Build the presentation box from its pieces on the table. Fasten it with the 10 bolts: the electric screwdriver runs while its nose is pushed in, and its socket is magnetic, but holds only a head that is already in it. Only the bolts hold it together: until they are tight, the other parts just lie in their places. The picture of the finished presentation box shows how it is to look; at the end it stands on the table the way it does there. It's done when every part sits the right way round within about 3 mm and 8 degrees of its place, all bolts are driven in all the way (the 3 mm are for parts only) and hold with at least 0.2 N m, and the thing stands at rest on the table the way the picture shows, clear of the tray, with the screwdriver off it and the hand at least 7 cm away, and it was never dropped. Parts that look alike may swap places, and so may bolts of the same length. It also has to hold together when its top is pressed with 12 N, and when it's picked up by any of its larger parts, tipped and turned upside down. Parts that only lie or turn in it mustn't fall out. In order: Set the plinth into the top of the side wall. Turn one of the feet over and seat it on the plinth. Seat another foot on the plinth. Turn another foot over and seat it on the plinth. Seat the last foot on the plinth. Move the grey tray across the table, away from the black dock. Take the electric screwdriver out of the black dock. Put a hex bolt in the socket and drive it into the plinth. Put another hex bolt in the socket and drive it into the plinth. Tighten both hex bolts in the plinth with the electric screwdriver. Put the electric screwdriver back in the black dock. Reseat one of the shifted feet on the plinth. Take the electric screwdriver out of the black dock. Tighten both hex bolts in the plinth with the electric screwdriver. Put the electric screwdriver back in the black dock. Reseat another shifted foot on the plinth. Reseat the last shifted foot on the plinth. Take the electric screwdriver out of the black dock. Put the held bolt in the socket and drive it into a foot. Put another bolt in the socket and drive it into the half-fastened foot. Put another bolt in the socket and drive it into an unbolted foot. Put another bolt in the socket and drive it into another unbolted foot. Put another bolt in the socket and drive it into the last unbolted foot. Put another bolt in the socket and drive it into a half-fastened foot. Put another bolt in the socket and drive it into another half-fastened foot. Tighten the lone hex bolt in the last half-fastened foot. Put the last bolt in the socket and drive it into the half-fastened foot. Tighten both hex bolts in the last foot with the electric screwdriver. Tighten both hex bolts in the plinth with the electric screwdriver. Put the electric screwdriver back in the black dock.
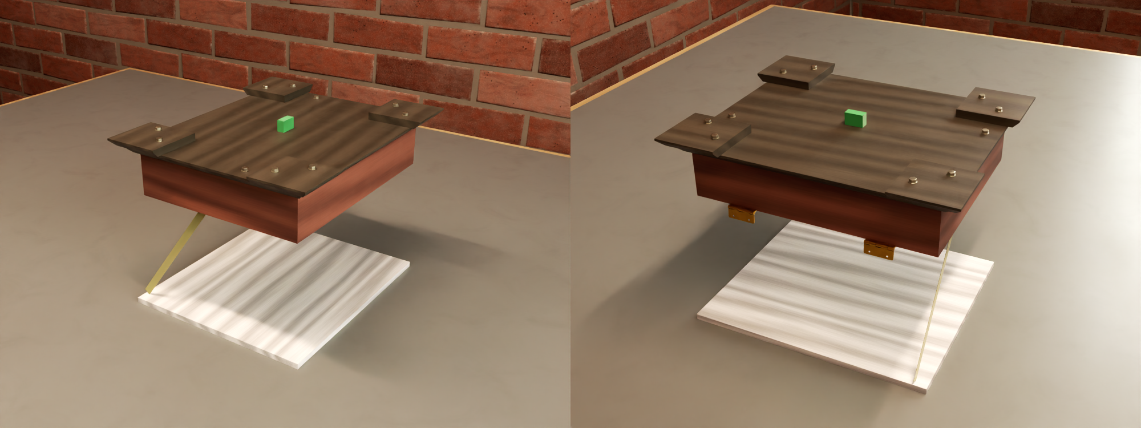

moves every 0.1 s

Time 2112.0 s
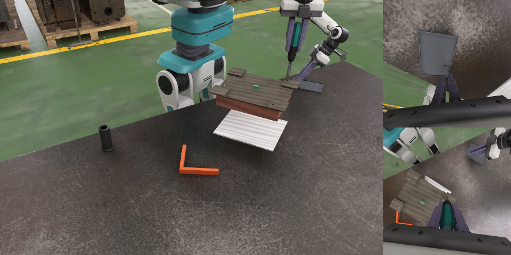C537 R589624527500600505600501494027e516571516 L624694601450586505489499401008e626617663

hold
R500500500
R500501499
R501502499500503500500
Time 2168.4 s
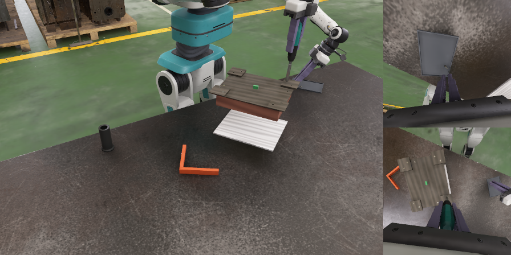C537 R589624528496600500566503575027e518572518 L624694601450586505489499401008e626618663

R501499500502456500500
R500499500502467500500
R500500501501479500500
R500500500500490500500
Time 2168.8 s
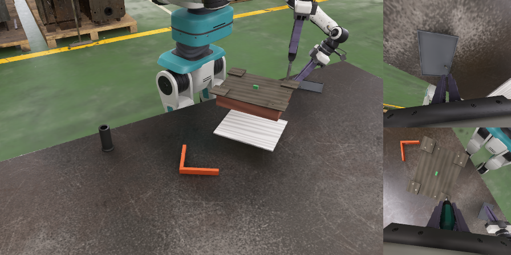C537 R589624528496600501521500598027e519572518 L624694601450586505489499401008e626618663

hold
hold
R499499501500500500500
R499500501
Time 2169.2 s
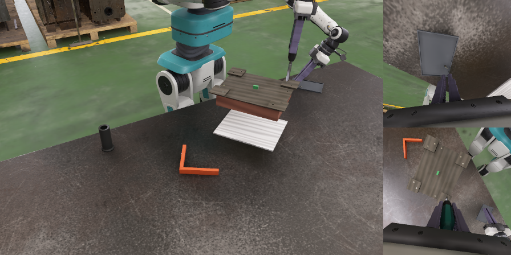C537 R589624528496600500518500598027e519572518 L624694601450586505489499401008e626618663

hold
R500500499
hold
hold
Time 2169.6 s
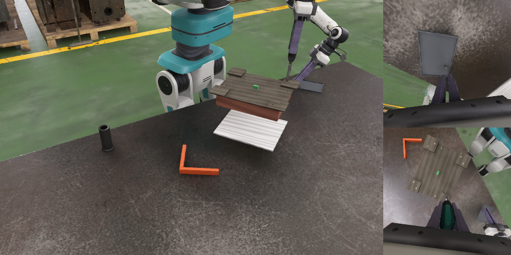C537 R589624528496600500518500598027e519573518 L624694601450586505489499401008e626618663

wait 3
R500500500
R500501500500507500500
R500502501500521500500
R500502501500530500500
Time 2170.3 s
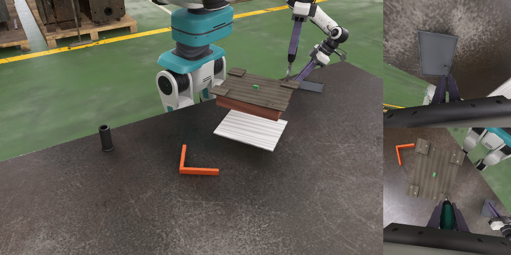C537 R589625528496600501538500592027e518573518 L624694601450586505489499401008e626618663

R500501501500533500500
R500500501500534500500
R500499501501533500500
R500499501501533500500
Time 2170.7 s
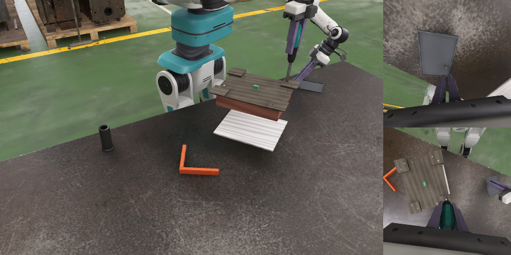C537 R589625528497600503579500562027e518573517 L624694601450586505489499401008e626618663

R501500500500533500500
R501500500500533500500
R501500499501534500500
R501500499500534500500
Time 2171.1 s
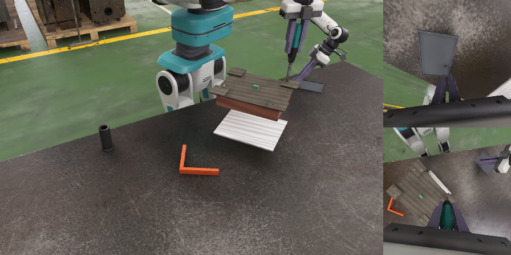C537 R589625528499600504599500514027e517573516 L624694601450586505489499401008e626618663

R501500500500533500500
R501500501500533499500e496496497
R501500501500533499500
R500500500500533499500
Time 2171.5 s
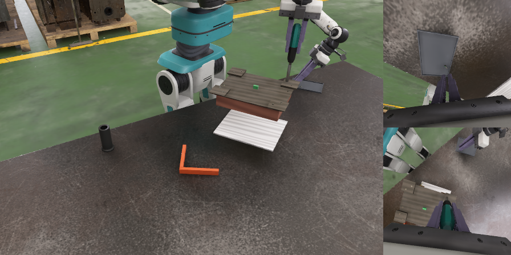C537 R590625528501600504593500464027e516572516 L624694601450586505489499401008e626617663

R500500500500534500500
R500500500500534500500
R500500499500533500500
R500500498501533500500
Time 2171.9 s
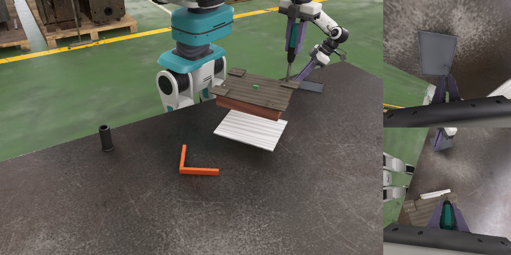C537 R590625527503600503564500423027e514571515 L624694601450586505489499401008e626617663

R500499498500534500500
R500499499500534500500
R501499500499533500500
R500499500500533500500
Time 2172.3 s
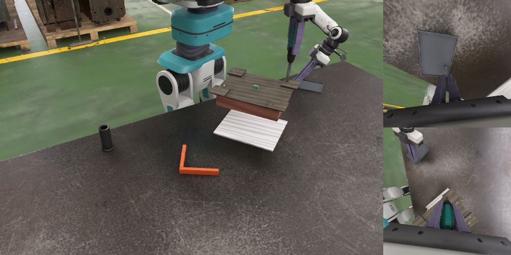C537 R590625527504600501517500402027e514570515 L624694601450586505489499401008e626617663

R500499501500533500500
R499499501500533500500
R499499501500533500500
R499499500500534500500
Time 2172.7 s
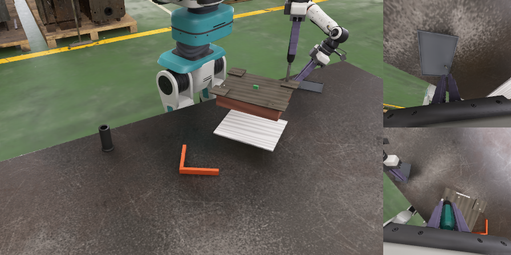C537 R589625527504600498467500406027e514569515 L624694601450586505489499401008e626617663

R499499499501534500500
R499499499500533501500
R499499499500533501500
R499499500500534501500e502494503
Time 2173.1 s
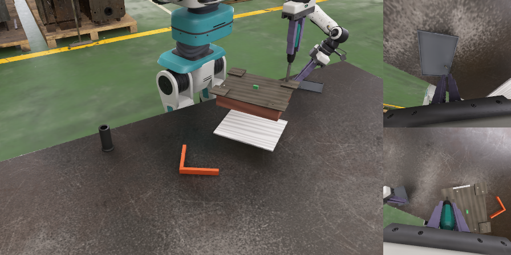C537 R589625527503600497424500434027e514568515 L624694601450586505489499401008e626617663

R500499500500534500500
R500499501500533500500
R500499501500533501500
R499499501500533500500
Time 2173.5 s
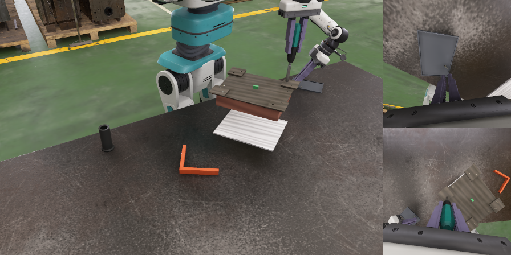C537 R589625527501600496402500480027e515566517 L624694601450586505489499401008e626617663

R498500501500533500500
R498500500500534500500
R498500500501534501500
R499500500501533501500
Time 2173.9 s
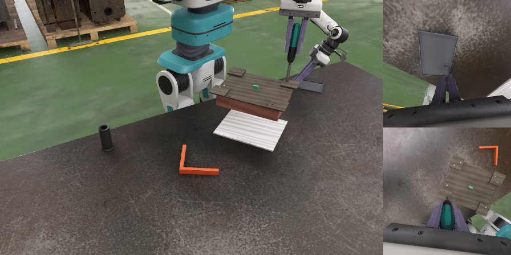C537 R589625527499600496405500531027e516566517 L624694601450586505489499401008e626617663

R499500500500533501500
R500500500500533501500
R500500501500533501500
R500500501500526501500
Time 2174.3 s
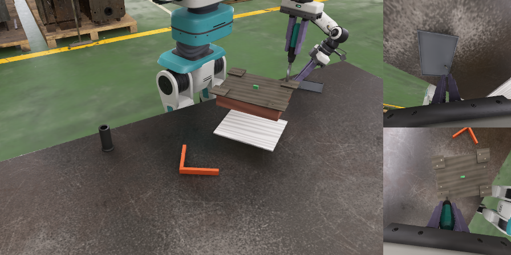C537 R589625527497600497431500573027e517565518 L624694601450586505489499401008e626617663

R499500500500512500500
R499500500500503500500
hold
hold
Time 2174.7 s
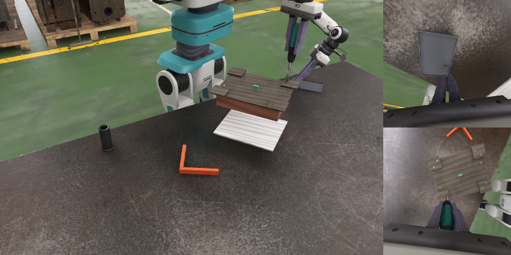C537 R589625527497600497436500577027e517565518 L624694601450586505489499401008e626617663

hold
hold
hold
hold
